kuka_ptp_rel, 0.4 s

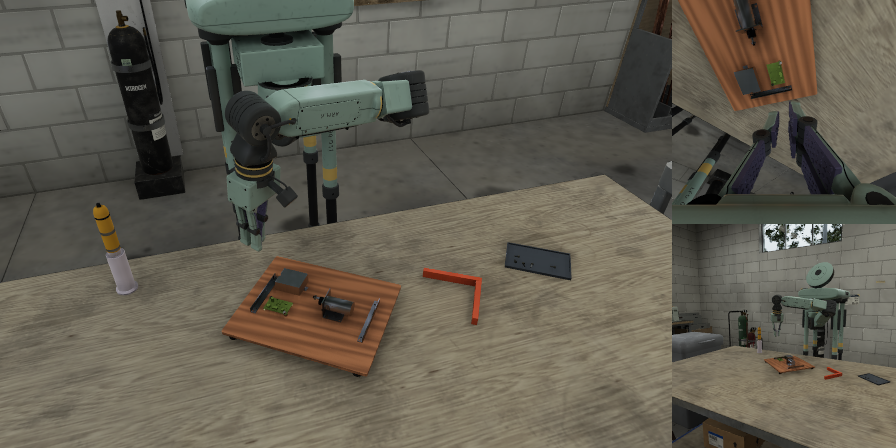R joints -41 111 75 106 59 95 -111, 630 -150 219, -10 -8 -99, 65 -76 0, 12. Torso joints 607. Base. Camera 1392 -207 779, -78 22 -58, 28 96 -1

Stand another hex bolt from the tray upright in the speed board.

PTP_REL {A1 -4.11, A2 -4.69, A3 5.62, A4 2.46, A5 5.60, A6 -5.14, A7 -3.56}
SET_torso({t1 -1.5})
